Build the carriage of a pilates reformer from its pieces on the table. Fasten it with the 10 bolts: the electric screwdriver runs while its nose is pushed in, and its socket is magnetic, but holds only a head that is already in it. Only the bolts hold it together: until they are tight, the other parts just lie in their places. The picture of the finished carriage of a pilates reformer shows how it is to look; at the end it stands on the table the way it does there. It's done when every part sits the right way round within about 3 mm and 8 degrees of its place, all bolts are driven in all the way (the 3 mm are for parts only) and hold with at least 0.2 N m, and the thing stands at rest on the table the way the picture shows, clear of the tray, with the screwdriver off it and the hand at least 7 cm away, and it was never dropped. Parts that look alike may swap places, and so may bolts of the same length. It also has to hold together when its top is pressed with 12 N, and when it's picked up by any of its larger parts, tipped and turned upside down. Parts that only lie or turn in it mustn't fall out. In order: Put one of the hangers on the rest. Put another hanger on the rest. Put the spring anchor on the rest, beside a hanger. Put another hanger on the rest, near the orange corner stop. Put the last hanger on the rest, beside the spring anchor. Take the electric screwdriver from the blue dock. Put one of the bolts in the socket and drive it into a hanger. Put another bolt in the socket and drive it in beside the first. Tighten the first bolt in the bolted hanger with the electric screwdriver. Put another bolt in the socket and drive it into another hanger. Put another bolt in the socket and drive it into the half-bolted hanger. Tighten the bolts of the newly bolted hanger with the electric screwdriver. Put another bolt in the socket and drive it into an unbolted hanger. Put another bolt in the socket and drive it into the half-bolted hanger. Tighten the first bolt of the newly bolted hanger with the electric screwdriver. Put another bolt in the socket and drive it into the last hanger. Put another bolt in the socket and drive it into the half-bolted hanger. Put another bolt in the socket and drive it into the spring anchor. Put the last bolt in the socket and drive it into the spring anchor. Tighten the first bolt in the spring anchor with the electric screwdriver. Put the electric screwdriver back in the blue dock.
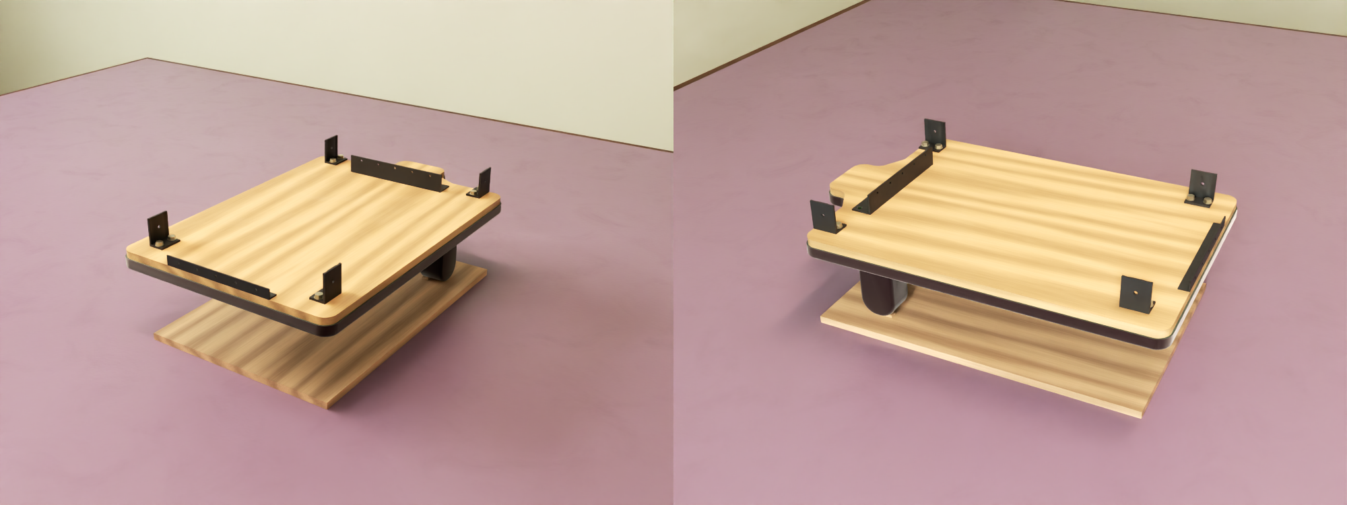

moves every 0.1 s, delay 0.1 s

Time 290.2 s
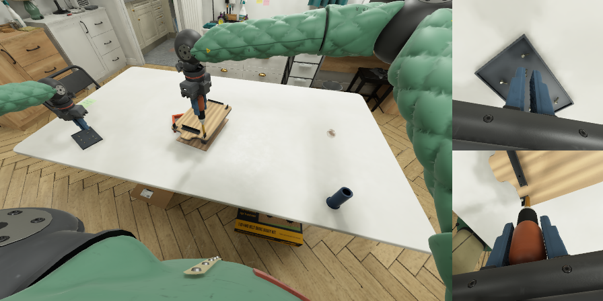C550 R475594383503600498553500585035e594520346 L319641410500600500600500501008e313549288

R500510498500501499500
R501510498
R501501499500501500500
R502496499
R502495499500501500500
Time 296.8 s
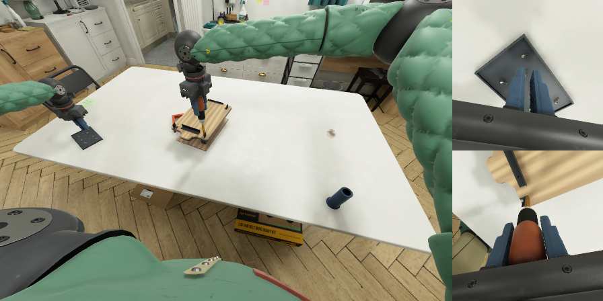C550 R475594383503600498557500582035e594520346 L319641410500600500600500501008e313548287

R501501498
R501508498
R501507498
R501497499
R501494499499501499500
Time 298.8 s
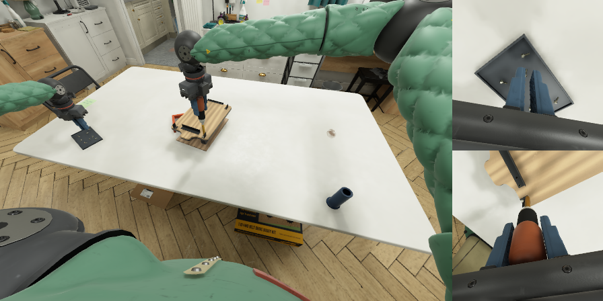C550 R475594382503600498563499578035e594519345 L319641409500600500600500501008e313548287

hold
hold
hold
hold
hold
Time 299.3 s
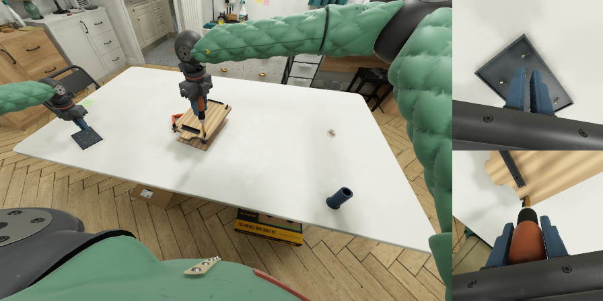C550 R475594382503600498563499578035e594519345 L319641409500600500600500501008e313548287

hold
R501501498
R502507498
R502506498500501500500
R501497498
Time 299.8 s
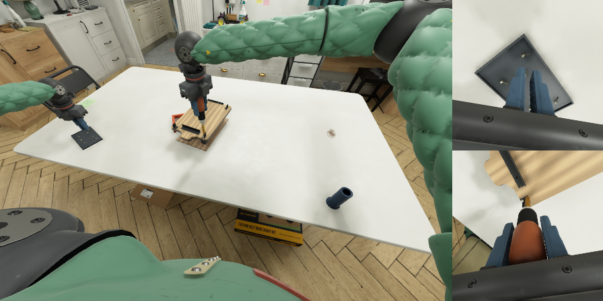C550 R475595383503600499563499578035e594520346 L319641410500600500600500501008e313548288

R501493498499501499500
R501495499499502499500
R501495499499503500500
R501496498500503500500
R501496498500503500500
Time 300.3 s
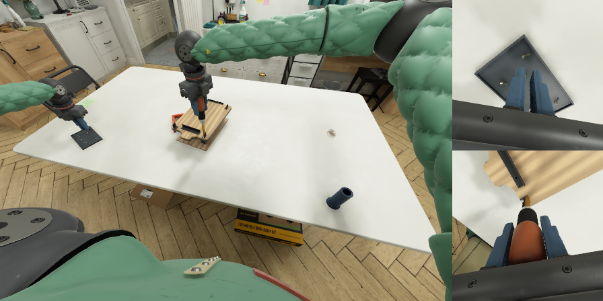C550 R475594382503600498565500576035e594519345 L319641409500600500600500501008e313548287

R500497499500504500500
hold
hold
R501497499500501500500
hold
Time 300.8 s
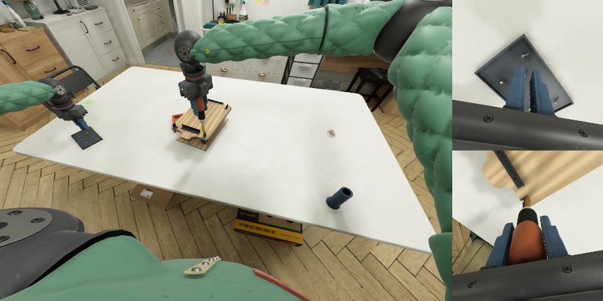C550 R475594383503600498569499573035e593519346 L319641409500600500600500501008e313548287

hold
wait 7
R501498498
R501503499
R502509499e493507504
R501505499
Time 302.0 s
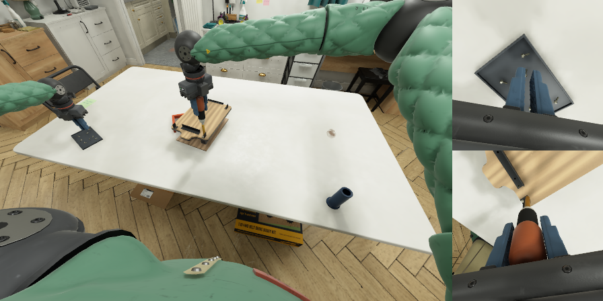C550 R475595383503600498569499572035e593519346 L319641410500600500600500501008e313548288

R501495499500501500500
R501495499
R501497499500503500500
R501497499500503500500
R501497498501504500500
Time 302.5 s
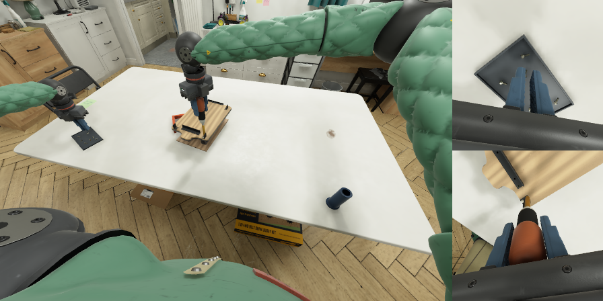C550 R475595383503600498571500571035e593519345 L319642410500600500600500501008e313549288

R501497498501504500500
R501497499500504500500
hold
hold
hold
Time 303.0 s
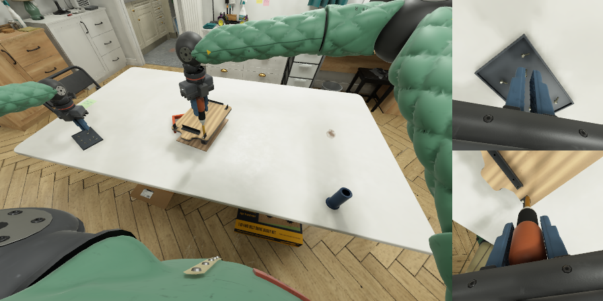C550 R475595383502600497575500566035e594519345 L319642410500600500600500501008e313549288

hold
hold
hold
hold
hold
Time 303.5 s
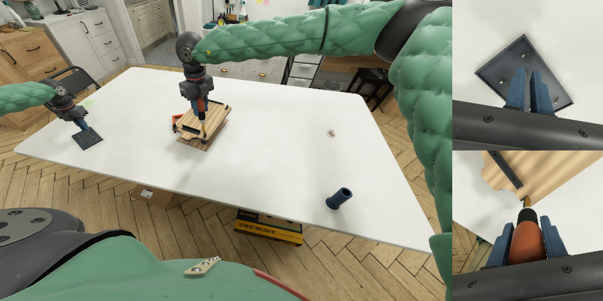C550 R475595383503600498575500566035e594519345 L319642410500600500600500501008e313549288

R501496499
R501495498500499500500
R501494498501498500500
hold
R501496499500501500500
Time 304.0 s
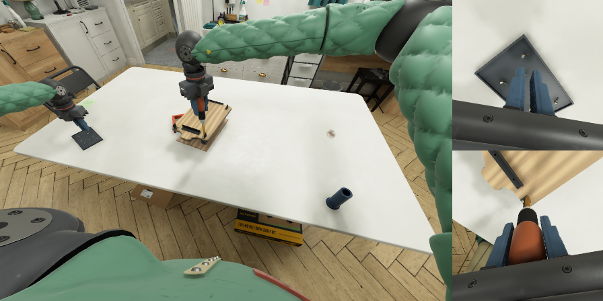C550 R475595383503600498574500567035e594518345 L319642409500600500600500501008e313549287

R501496499
R500495499500500500500
R500495498500499500500
hold
hold
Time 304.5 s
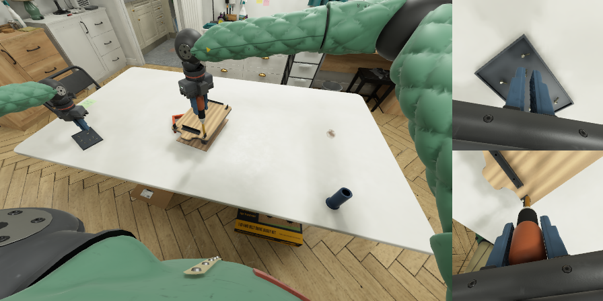C550 R475593383503600498574499567035e594518345 L319642410500600500600500501008e313549288

R501498499
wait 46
R500497497
R498496494
R497496492500501500500
R498497491
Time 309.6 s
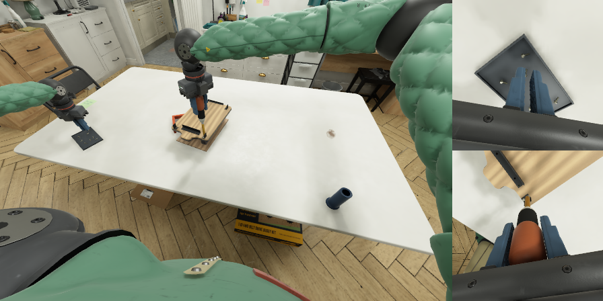C550 R475593382503600498574499567035e593518345 L319642409500600500600500501008e313549288

R499498493500501500500
R500499496
R501501498500501500500
R501502499
R501501499
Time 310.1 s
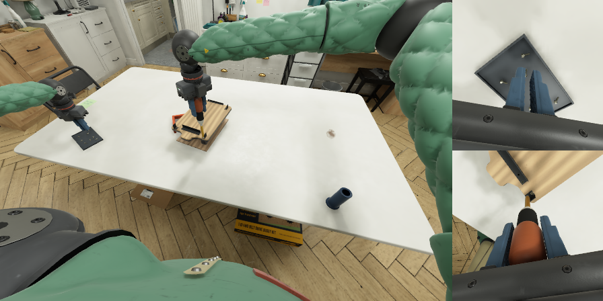C550 R474594380503600498575499566035e593518345 L319642410500600500600500501008e313549288

R500499499500501500500
R500499498
R501498497
R502498498500501500500
R502499499
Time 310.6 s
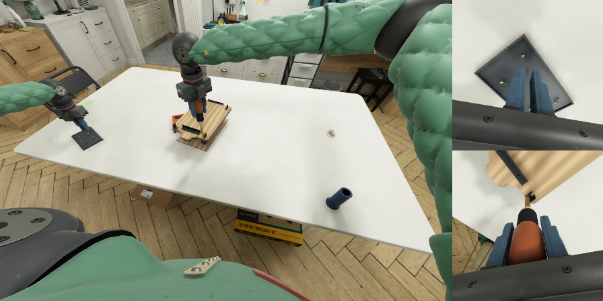C550 R474595380503600498576499565035e593518345 L319642410500600500600500501008e313549288

R502499500500501500500
R501499499
R501503499
R501510499500501499500
R501508499
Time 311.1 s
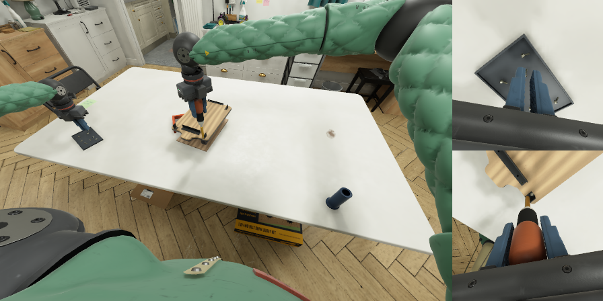C550 R474595380502600498577500564035e593518346 L319642410500600500600500501008e313549288

R501498499500501500500
R501495498
R501495498500501500500
R501495498
hold
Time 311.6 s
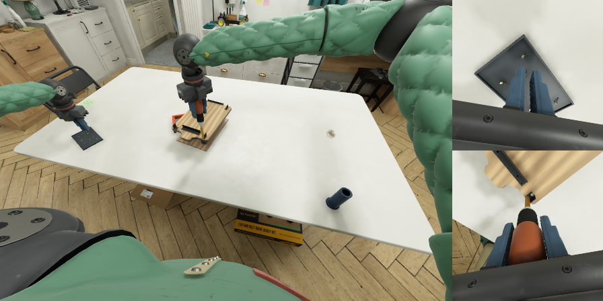C550 R474596380502600498578499563035e593518345 L319642410500600500600500501008e313549288

R501496498500501500500
hold
hold
R501497499500501499500
hold
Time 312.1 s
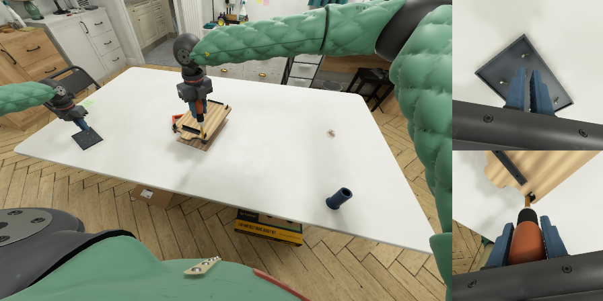C550 R474595380502600498579499562035e593518345 L319642409500600500600500501008e313549287

R502497498
hold
hold
R501497499
hold
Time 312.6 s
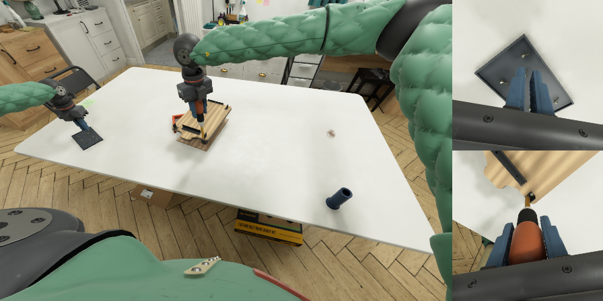C550 R474595380502600499579499561035e594518345 L319642409500600500600500501008e313549288

hold
hold
hold
hold
hold
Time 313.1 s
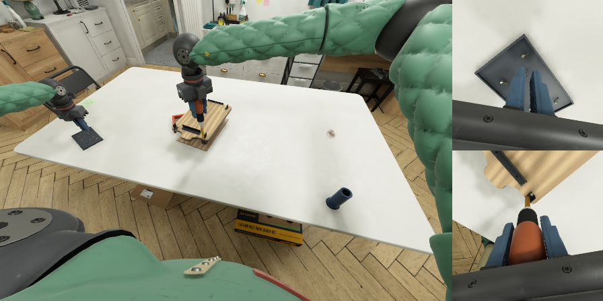C550 R474595380503600498579499561035e593518345 L319642409500600500600500501008e313549288

hold
R501500499
R501506499
R501509499
R501502499500501500500
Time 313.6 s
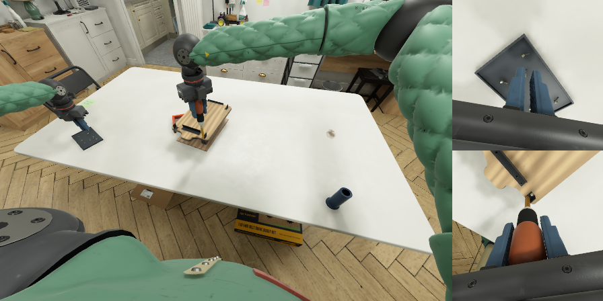C550 R474596380503600498579499561035e593519346 L319642410500600500600500501008e313549288

R501497499
R501496499500502500500
R501497499500503500500
R501498498500503500500
R501498498500503500500
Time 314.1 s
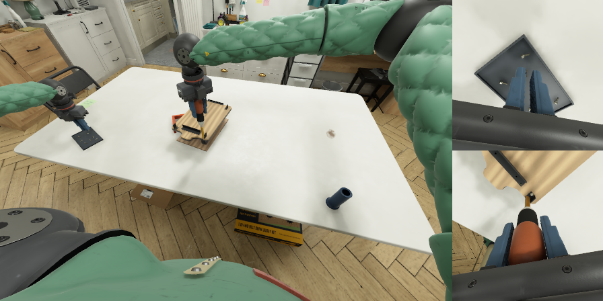C550 R474595380502600497581499559035e593518345 L319642410500600500600500501008e313549288

R501498498500503500500
R501497499500503500500
hold
hold
hold
